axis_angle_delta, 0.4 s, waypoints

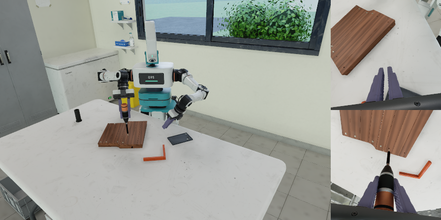R 677 -65 217, 52 13 -85, -25 97 -1, 36. L 553 159 83, -16 -56 -81, -83 52 -20, 10. Base. Camera 1914 384 875, -89 -14 -44, -14 99 -4

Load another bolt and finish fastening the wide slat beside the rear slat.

right position: 1.6 0.3 -2.9; rotation: 0.35 -0.89 -0.29 0.6; gripper: 0.0
left position: 1.0 10.5 -1.1; rotation: 0.85 -0.39 -0.36 24.8
base: 0.0 0.0 0.0
